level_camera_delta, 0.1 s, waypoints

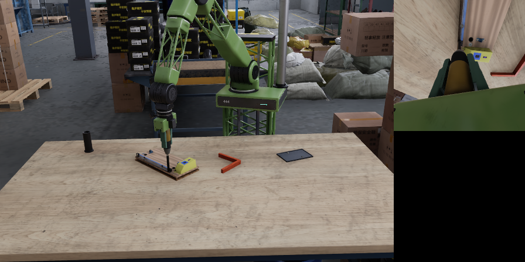R -153 693 1599, 1 100 1, 45 -1 89, 34. Base. Camera 845, -1 37 93, 100 3 0

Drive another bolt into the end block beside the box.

R499503500500500501490 B500500499
